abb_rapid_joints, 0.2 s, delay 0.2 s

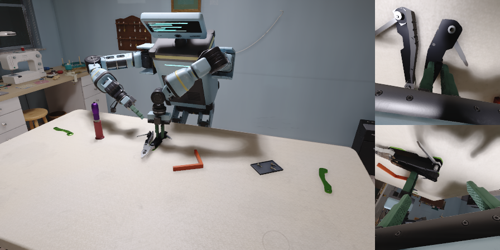R joints 115 59 -106 119 -61 35 -91, 433 -119 106, 1 77 -64, -79 -39 -47, 110. L joints 134 7 -127 90 -74 55 -96, 505 26 44, 3 -1 -100, -18 98 -2, 14. Torso joints 377. Base. Camera 1522 535 601, -86 -30 -40, -33 94 0
T_ROB_R: MoveAbsJ [115.4,59.3,-105.6,118.8,-61.4,34.7,-91.3], vmax, fine, tool0;
T_ROB_R: g_MoveTo 110.0;
T_ROB_L: MoveAbsJ [134.4,6.8,-127.4,90.4,-73.6,54.6,-95.9], vmax, fine, tool0;
T_ROB_L: g_MoveTo 14.2;
Set_torso [377.2];
Set_base [0.0,0.0,0.0];

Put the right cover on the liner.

T_ROB_L: MoveAbsJ [138.8,8.8,-124.0,92.5,-70.7,58.9,-96.8], vmax, fine, tool0;
T_ROB_L: g_MoveTo 24.2;
Set_base [-0.1,0.1,0.0];
